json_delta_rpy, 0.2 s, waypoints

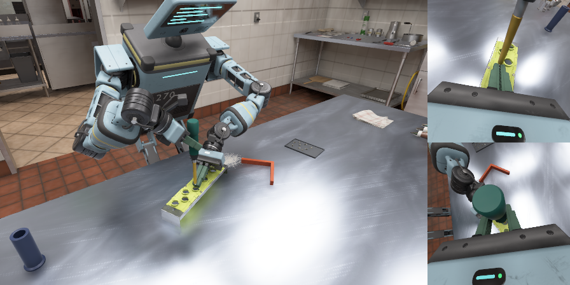R 578 -194 221, 8 71 -70, 99 -11 0, 29. L 571 -186 64, 45 -77 -46, -86 -50 0, 2. Base. Camera 1145 -542 601, -70 52 -49, 60 80 0

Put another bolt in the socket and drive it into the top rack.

{"right": {"position": {"x": 0.3, "y": 0.3, "z": -0.8}, "rotation": {"roll": -0.1, "pitch": -0.1, "yaw": 0.0}, "grip": 0.00}, "left": {"position": {"x": -0.5, "y": 0.5, "z": -0.5}, "rotation": {"roll": 0.2, "pitch": 0.2, "yaw": 0.0}, "grip": 0.00}, "base": {"forward": 0.0, "left": 0.1, "turn_left": 0.0}}
